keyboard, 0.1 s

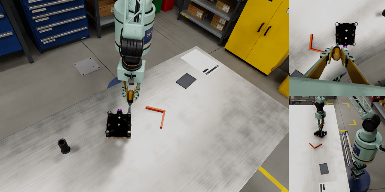R 0 802 660, 1 100 2, -99 1 11, 32. Base. Camera 1011, 7 76 64, 100 -9 0

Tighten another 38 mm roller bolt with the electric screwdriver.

> f1 x32
